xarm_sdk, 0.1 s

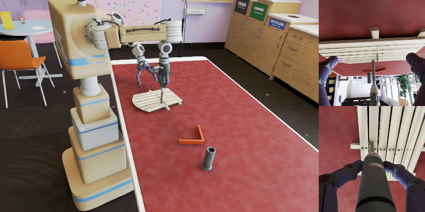R 384 -235 155, 4 2 -100, 0 100 2, 25, tips 0 -19 145, 0 23 146. L 394 -27 74, -3 -71 -70, 100 -5 1, 109, tips 0 63 146, 0 -62 147. Base. Camera -248 -1185 758, 45 70 -56, 86 -51 6
right.set_servo_cartesian([384.4, -235.3, 154.8, 179.1, 2.2, 180.0])
right.set_gripper_position(172)
right.move_thumb(0.0, -19.4, 145.1)
right.move_index(0.0, 22.7, 146.4)
left.set_servo_cartesian([394.3, -27.2, 73.9, 179.1, 45.2, 86.4])
left.set_gripper_position(736)
left.move_thumb(0.0, 63.3, 146.4)
left.move_index(0.0, -62.4, 146.8)
base.move(0.0, 0.0, 0.0)

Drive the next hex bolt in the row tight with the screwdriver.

right.set_servo_cartesian([384.4, -235.3, 155.4, 179.1, 2.2, 180.0])
right.set_gripper_position(73)
right.move_thumb(0.0, 5.3, 133.2)
right.move_index(0.0, -16.0, 126.7)
left.set_servo_cartesian([394.3, -27.3, 73.9, 179.1, 45.2, 86.4])
left.set_gripper_position(735)
left.move_thumb(0.0, 63.0, 146.3)
left.move_index(0.0, -62.7, 146.8)
base.move(0.0, 0.3, 0.0)
